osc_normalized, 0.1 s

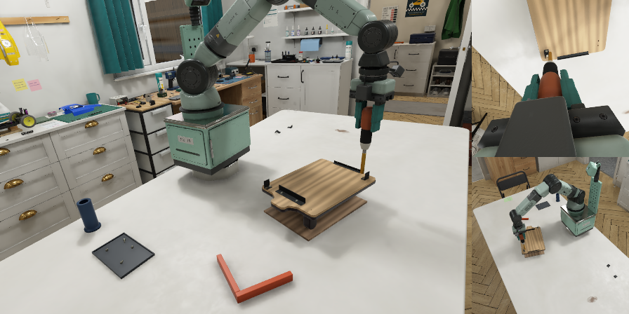R 547 36 248, 0 1 -100, -95 30 0, 34. Camera 717 -763 517, -57 71 -41, 80 59 -8

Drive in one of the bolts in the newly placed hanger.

[0.000, 0.000, 0.000, 0.000, 0.000, 0.000, 0.48]
